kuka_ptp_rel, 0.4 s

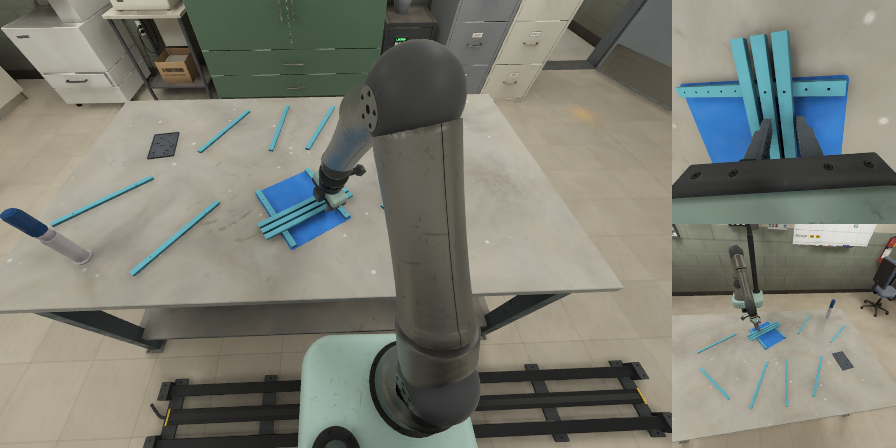R joints -18 30 -1 116 16 18 61, 529 173 37, 24 16 -96, -81 -51 -29, 30. Torso joints 430. Base. Camera 5 149 671, 57 -1 -82, -2 -100 0

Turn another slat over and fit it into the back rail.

PTP_REL {A1 8.44, A2 -3.85, A3 3.22, A4 0.19, A5 5.00, A6 1.98, A7 -2.97}
GRIP(2.4)
